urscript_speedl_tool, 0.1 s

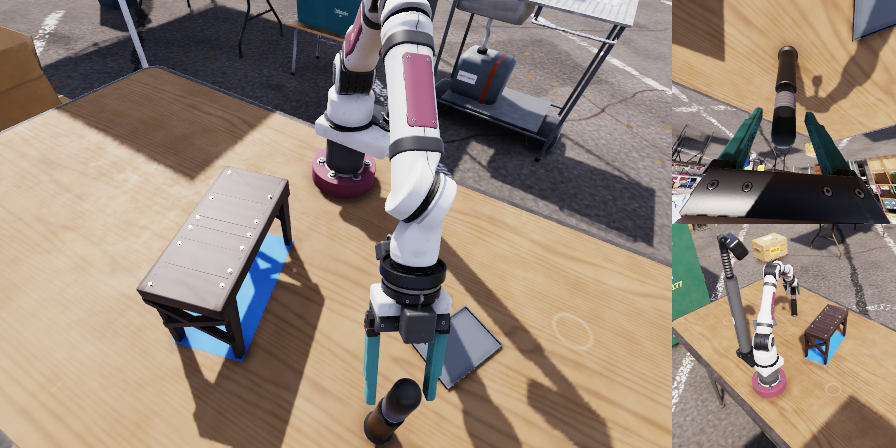R 108 440 115, 4 85 -52, 100 0 8, 62. Camera 619, 5 76 65, 100 -7 0

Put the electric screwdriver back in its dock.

speedl(in_tool([-0.002, -0.008, -0.163, 0.00, 0.00, 0.00]), a=5)
rq_move(56)
